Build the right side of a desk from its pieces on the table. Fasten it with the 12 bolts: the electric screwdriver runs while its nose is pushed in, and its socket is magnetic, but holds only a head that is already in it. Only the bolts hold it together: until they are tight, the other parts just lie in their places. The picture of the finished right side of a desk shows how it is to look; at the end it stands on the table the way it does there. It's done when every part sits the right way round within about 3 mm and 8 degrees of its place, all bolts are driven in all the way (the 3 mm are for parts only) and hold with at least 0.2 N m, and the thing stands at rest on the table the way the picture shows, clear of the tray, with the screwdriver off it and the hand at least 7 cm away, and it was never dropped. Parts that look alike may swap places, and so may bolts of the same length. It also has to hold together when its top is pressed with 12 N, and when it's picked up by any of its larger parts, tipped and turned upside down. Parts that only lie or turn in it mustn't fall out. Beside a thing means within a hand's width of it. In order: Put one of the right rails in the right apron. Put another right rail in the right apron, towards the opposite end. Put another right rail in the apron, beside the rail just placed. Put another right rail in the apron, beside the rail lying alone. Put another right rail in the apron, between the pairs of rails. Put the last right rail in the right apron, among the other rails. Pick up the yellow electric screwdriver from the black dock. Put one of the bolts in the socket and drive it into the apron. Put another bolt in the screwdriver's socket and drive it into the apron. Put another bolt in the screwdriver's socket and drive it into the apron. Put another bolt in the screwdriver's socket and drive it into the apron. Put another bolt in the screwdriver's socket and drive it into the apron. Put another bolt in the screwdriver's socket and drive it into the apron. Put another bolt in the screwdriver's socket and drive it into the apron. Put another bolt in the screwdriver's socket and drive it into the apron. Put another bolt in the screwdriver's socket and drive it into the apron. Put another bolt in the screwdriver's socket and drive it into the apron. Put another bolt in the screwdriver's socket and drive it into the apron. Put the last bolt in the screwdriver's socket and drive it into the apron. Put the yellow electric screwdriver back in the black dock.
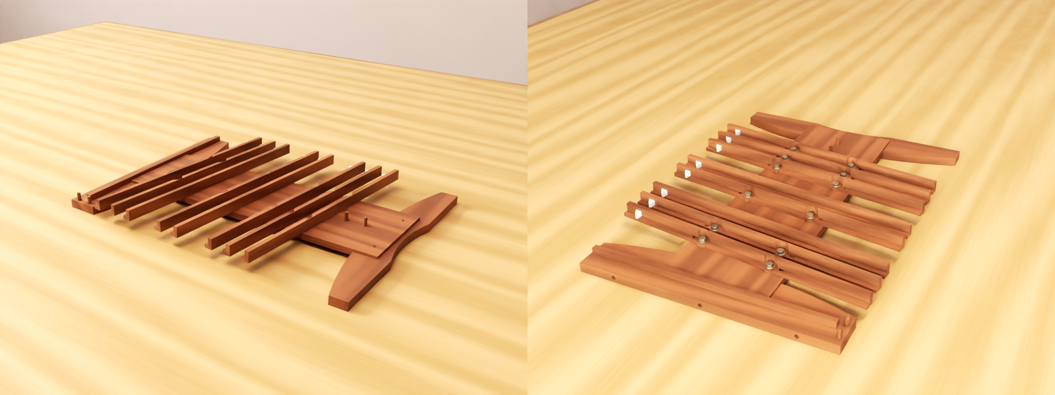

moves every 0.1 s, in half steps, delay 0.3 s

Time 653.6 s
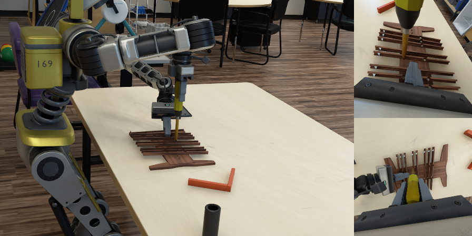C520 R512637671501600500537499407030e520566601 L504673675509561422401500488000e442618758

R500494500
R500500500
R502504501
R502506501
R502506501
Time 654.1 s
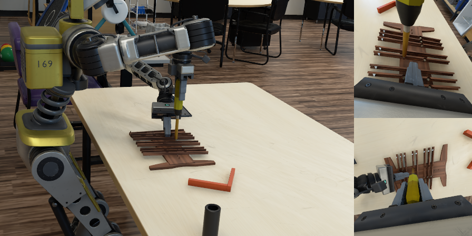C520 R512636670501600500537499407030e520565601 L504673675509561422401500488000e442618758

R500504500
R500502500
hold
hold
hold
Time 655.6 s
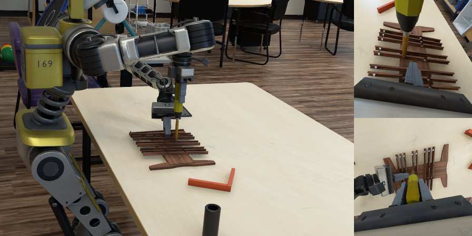C520 R512638670501600500537499407030e520566601 L504673675509561422401500488000e442618758

hold
hold
R500510500
hold
hold
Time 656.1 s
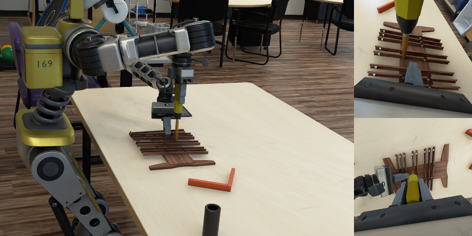C520 R512639670501600500537499407030e520567601 L504673675510561422401500488000e442618758

hold
hold
hold
hold
hold
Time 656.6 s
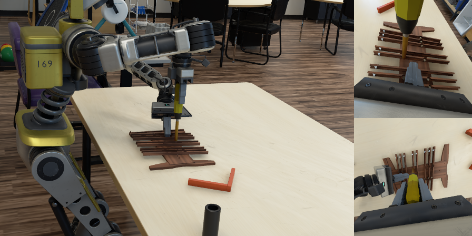C520 R512639670501600500537499407030e520567602 L504673675510561422401500488000e442618758

hold
hold
R500510500
hold
R502510501
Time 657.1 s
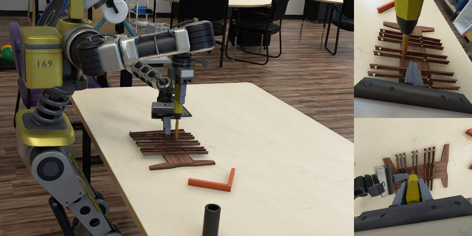C520 R512639670501600500537499407030e520567602 L504673675510561422401500488000e442618758

hold
hold
hold
hold
hold
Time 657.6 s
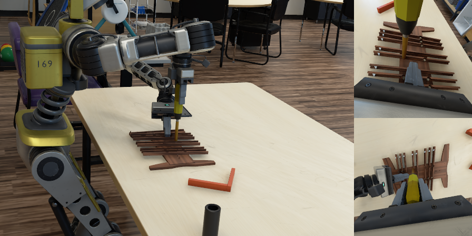C520 R512639670501600499537499407030e520567602 L504673675509561422401500488000e442618758

R500510500
hold
hold
R500510500
R500510500
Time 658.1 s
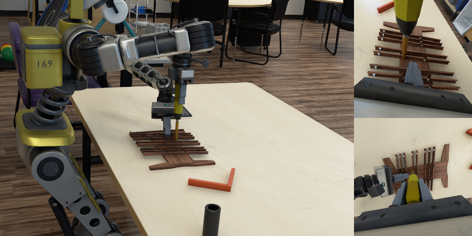C520 R512639670501600499537499407030e520567602 L504673675509561422401500488000e442618758

hold
hold
hold
hold
R500510500
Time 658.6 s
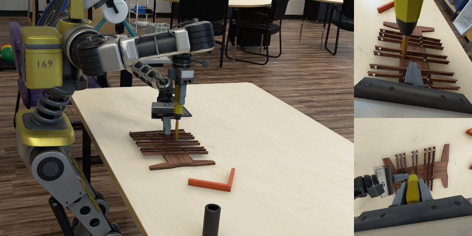C520 R512640670501600500537499407030e520567602 L504673675509561422401500488000e442618758

hold
hold
hold
hold
R500510500
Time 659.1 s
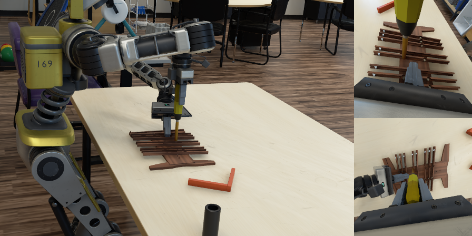C520 R512640670501600500537499407030e520567602 L504673675509561422401500488000e442618758

hold
hold
hold
hold
hold
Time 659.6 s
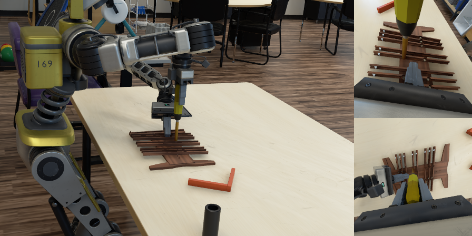C520 R512640670501600500537499407030e520568602 L504673675509561422401500488000e442618758

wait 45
R500508500
R500504500
R500500500
R500494500
R500484500
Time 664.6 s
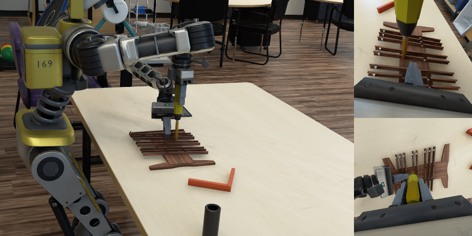C520 R512640670501600500537499407030e520568602 L504673675509561422401500488000e442618758

R500470500
R500458500 L497506501
R502462501 L497502501e506492502
R500470500 L500496504
R500482500 L502484510504500500500
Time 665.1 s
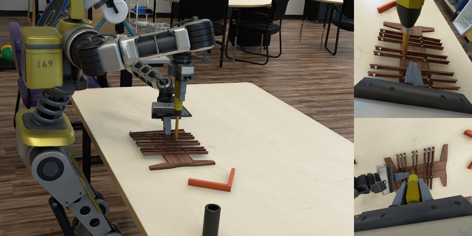C520 R512635670501600500537499407030e520566601 L504673675509561422401500488000e442618758

L506474522507502499514
L512476544513502499511
L516482568522502501500
L519492587528504501500
L520500600530506500500
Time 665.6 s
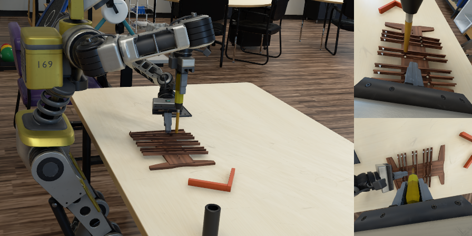C520 R512630670501600500537499407030e519563600 L504670679509565424401501489010e443615760

R500498500 L522506605533506499500
L523508603533506499500
L524506602532504501500
L523504603534504502500
L523504603534506502500e516470498
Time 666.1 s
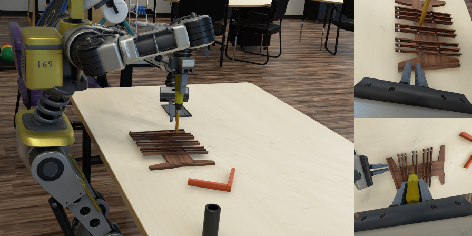C520 R512630671501600500537499407030e519563600 L510669704506583444400503493011e443605763

Re498494499 L525504604532506501500
L524504606532506501500
L523502608534506502500
L521504607533506503500
L519504597530506502500
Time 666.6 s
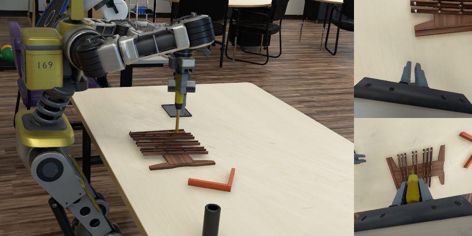C520 R513630670501600500537499407030e519563600 L516670732503596471400503499011e446598763

L515508581525506502500
L512510559519504502500
L507512534511502500500
L503510514
L501506503503500499500
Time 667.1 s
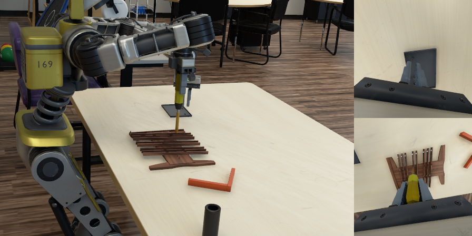C520 R512630671501600500537499407030e519563600 L521671757500600497400500505011e452595760

hold
hold
hold
hold
hold
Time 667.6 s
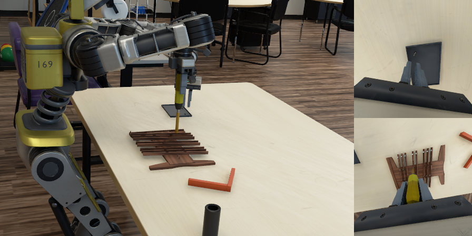C520 R512630670501600500537499407030e519563600 L522673760500600500400500506011e453596759

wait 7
L500504496
L499510491502500501500
L498518484
L498522480503500499500
L498524480503500499500
L498522484503500499500
L499516491
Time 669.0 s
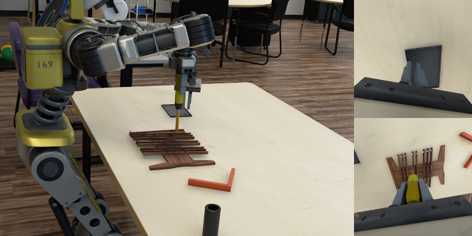C520 R512630670501600500537499407030e519563600 L521675758500600501400500506011e453597758

L499510497
L498506499
L500504500
L500504500500500500489
hold
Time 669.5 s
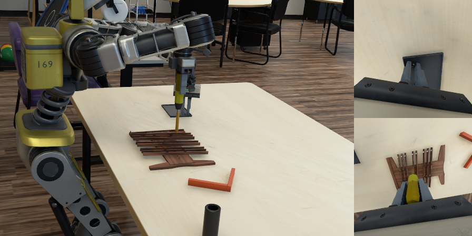C520 R512630670501600500537499407030e519563600 L521680755501600503400500506011e454599757

hold
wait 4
L499502497
L499502493
L499500491
L499500491
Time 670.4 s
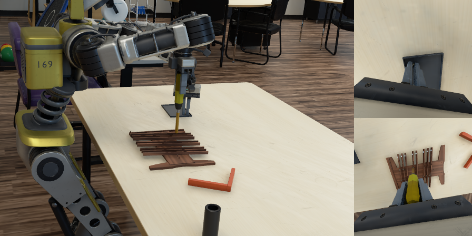C520 R512630670501600500537499407030e519563600 L521680755501600503400501506006e454599757

L499500493
L499500497500500500514
L500500500500500500505
hold
hold
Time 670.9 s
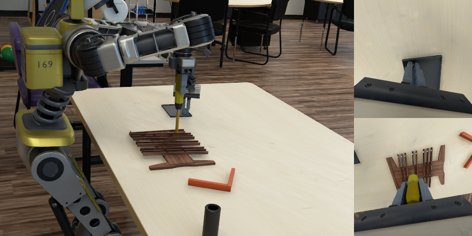C520 R512630670501600500537499407030e519563600 L521680753501600503400500506006e454599757

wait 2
L499500502
L500500504
L501500509
L501500509
L499502506
L498502504
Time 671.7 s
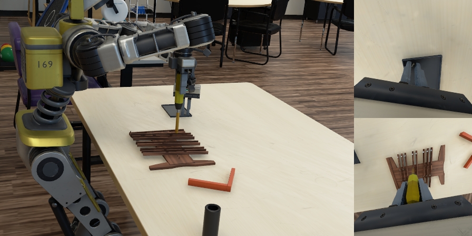C520 R512630670501600500537499407030e519563600 L521680754501600503400500506011e454599757

L498502504
L498502504500500500489
hold
hold
hold
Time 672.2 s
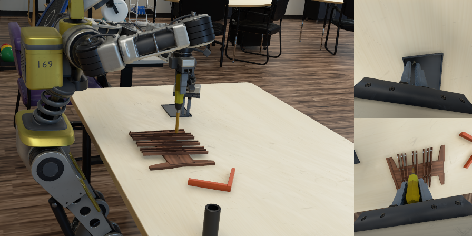C520 R512630670501600500537499407030e519563600 L521680755501600503400500506011e454599758

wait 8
R500500504504500502500 L500498500
R501502513513500506500 L498494499
R502506527528500512500 L495484491498498499500
R504510547547500518500 L487474479494494499500
R505512559560500523500 L477468462483488495500
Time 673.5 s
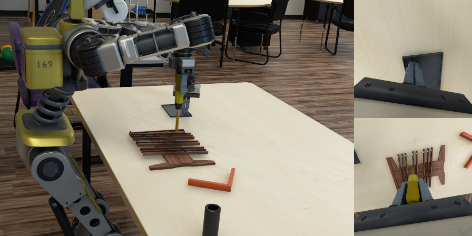C520 R512630671501600501537500407030e519563600 L521680755501600503400500506001e454599758

R505512563565500526500 L465472444469480491500
R504508556558502523500 L454476424457472488500
R505502539541502516500 L448480408446468490500
R503498523525500508500 L445482405440466492500
L446482412443470495500
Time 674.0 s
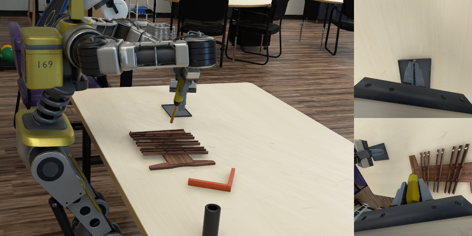C520 R513633684483589542533546417030e522577589 L516674747505599491400504496001e446596764

L455484428453476497500e440510518
L471490451468484499500
L486496472481492498500
R500500500502500501500 L494498489492496499500
hold
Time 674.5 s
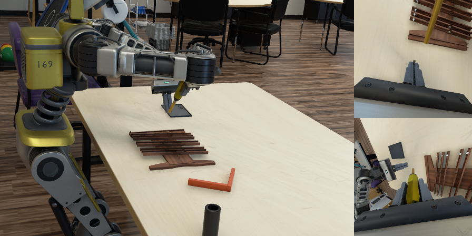C520 R514634689477577560528564428030e522585585 L503669725520584450406502467001e426600772

hold
hold
hold
hold
hold
hold
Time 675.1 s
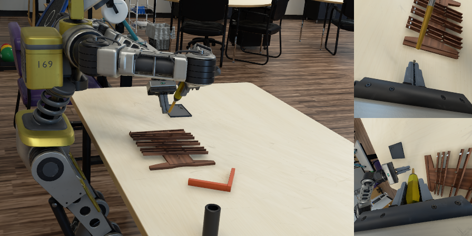C520 R514634689477577560528564429030e521586585 L501668721523580444407500463001e423600772

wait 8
L501500498
L501502494
L504502486
L506502481
L507502479
L507500479
L507496483
L505492489
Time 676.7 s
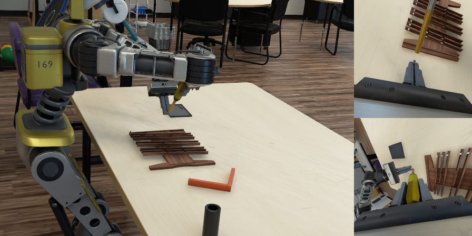C520 R514634689477577560528564429030e521586585 L502668718523580444407500463001e425601772

L504488491
L504488491
L504488491
L504488491
R497500501 L505486489
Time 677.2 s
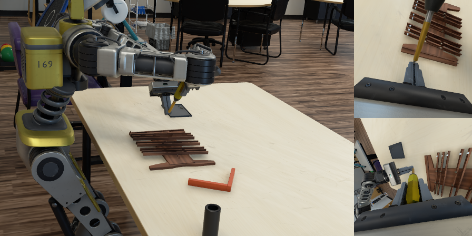C520 R514634689477577560528564429030e521586585 L503667714523580444407500463001e427601771

L505486489
L505488489
hold
hold
L502496496
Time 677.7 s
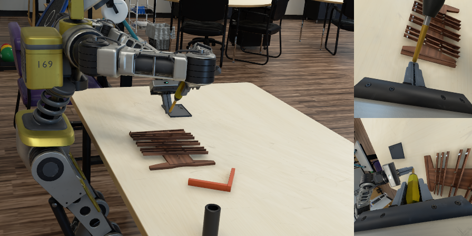C520 R514633689477577560528564428030e521585584 L504665713522580445407500463002e428600771

L500498500
L499500502
L499502502
hold
L499500502
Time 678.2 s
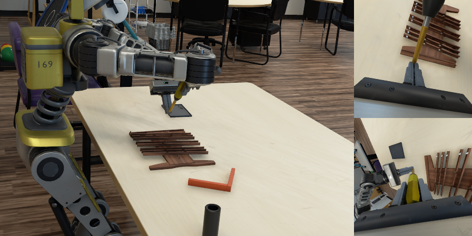C520 R514633689477577560528564429030e521585584 L503665713522580445407500463001e428600771

hold
L500500500
hold
hold
hold
hold
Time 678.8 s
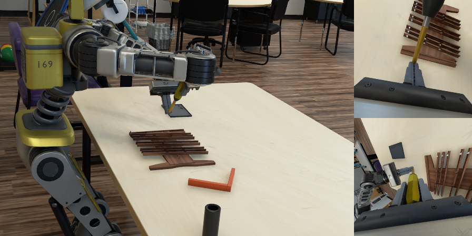C520 R514634689477577560528564429030e521586585 L503666713522580444407500463001e428600771

hold
hold
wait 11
L500502500500500500514
L500502500500500500509
hold
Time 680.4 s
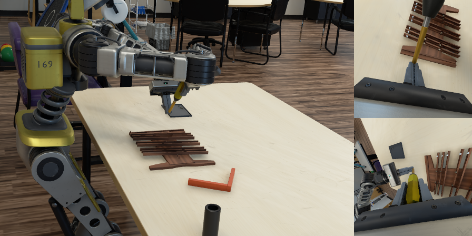C520 R514634689477577560528564429030e521586585 L503666713523580444407500463001e428600771

hold
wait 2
L498498504
R501494498 L496498509
R503492488496500498500 L493496510500502500500
R505490474489500495500 L491498505497504501500
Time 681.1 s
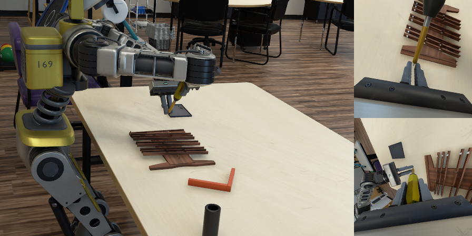C520 R514634689477577560528564429030e521586585 L503666713523580444407500463009e428600771

R506490450475500492500 L494498484494506499500
R507490423457500484500e493438495 L496500453490510498500
R510492402442500477500 L500502419486516496500
R510496391437500475500 L502504399482518497500
R510500402442500477500 L503506390482520497500
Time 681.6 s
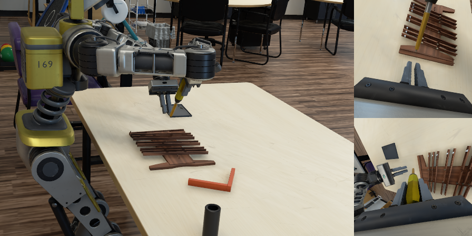C520 R515632681481585549531552421030e521582583 L502665712521578441406499466009e426601771

R507504429457500484500 L506506389483518495500e554532466
R504506456474500489500 L508508401483516495491
R502506479487500494500 L505514422486512496500
R500504496 L503516447491508496500
L501514472494504498500
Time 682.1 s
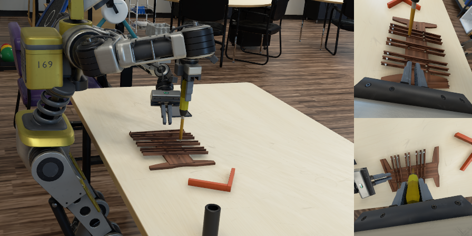C520 R517632658500600504537503407030e519567585 L503667685512567426402499483007e438609765

L502510490498502499500
R500498500
hold
hold
hold
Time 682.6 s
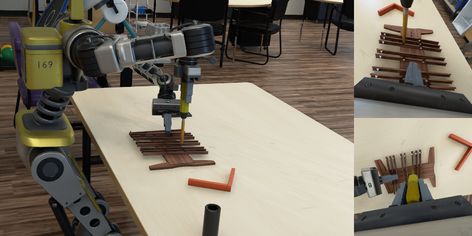C520 R517633657501600500537500407030e519566586 L504670675509562422401500489000e444615759

hold
hold
hold
hold
hold
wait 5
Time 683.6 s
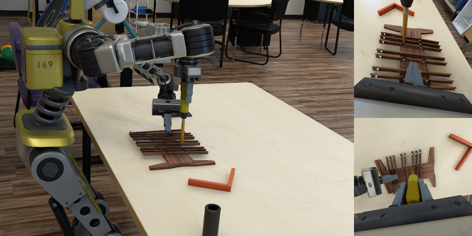C520 R517633657501600500537500407030e519566586 L504670675509562422401500488000e444615759

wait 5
R500502500 L500504500
R499504502 L500510500
R499508502 L500514500
R500510500 L500514500
R500512500 L497512501
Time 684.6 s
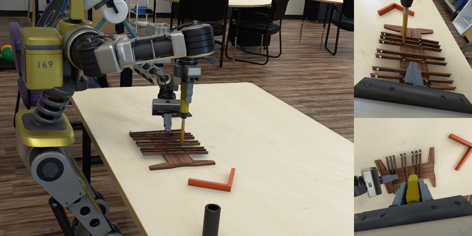C520 R517633657501600500537500407030e519567586 L504670675509562422401500488000e444615759

R500512500 L499510502
R500508500
R501506498 L499506502
hold
R500500500
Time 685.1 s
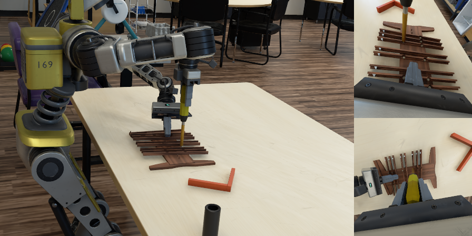C520 R517636657501600500537500407030e519568586 L504673675509562422401500488000e443617758

hold
hold
hold
hold
hold
